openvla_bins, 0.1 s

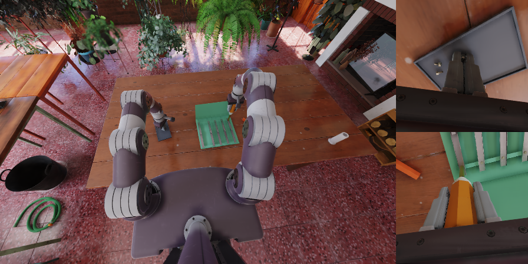R 229 -154 886, 0 50 87, -99 9 -6, 35. L -246 -26 959, 0 50 87, -34 81 -47, 6. Base. Camera 1594, 0 -50 -87

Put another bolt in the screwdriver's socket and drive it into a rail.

130 129 127 131 125 129 68 128 128 128 128 128 128 0 128 128 128
